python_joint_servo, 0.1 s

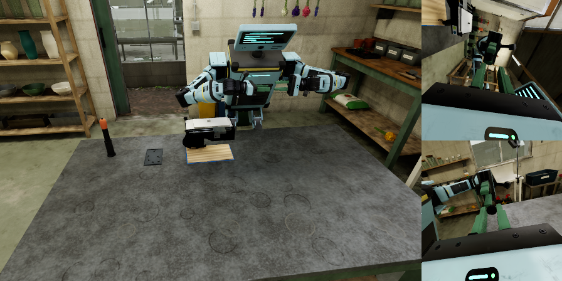R joints 96 44 -55 114 -49 39 -45, 462 -18 1112, -3 100 -8, 100 3 2, 22. L joints 113 55 -78 120 -17 25 18, 449 40 1120, 3 -100 0, 0 0 100, 27. Torso joints 368. Base. Camera 1706 -428 1593, -84 7 -54, 8 100 0
right.servo_j([1.682, 0.770, -0.962, 1.994, -0.862, 0.677, -0.789])
right.gripper.move(0.022)
left.servo_j([1.971, 0.966, -1.356, 2.095, -0.290, 0.444, 0.315])
left.gripper.move(0.027)
torso.move(0.368)
base.move(0.000, 0.000, 0.000)

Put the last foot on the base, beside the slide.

right.servo_j([1.806, 0.801, -1.030, 1.901, -0.917, 0.864, -0.757])
right.gripper.move(0.016)
left.servo_j([1.965, 0.966, -1.356, 2.093, -0.289, 0.445, 0.311])
torso.move(0.369)
